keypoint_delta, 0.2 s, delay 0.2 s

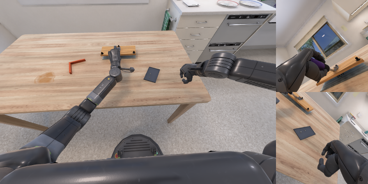R 260 418 351, 0 100 0, -6 0 100, 2, tips 18 34 107, 18 60 108, 7 43 74, -10 40 66, -21 39 60. L -148 431 609, -13 51 85, 6 86 -51, 22, tips 16 -27 123, 23 -62 125, 6 -66 125, -10 -43 56, -22 -42 50. Base. Head -3 53. Camera 561, 0 84 54, 100 0 0

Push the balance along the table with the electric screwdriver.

R500500500500500496500500505t500500500i499501500m500500499r500500500l500500500 L499500510500486509502511494t501476491i499504499m500509497r500500500l500500500
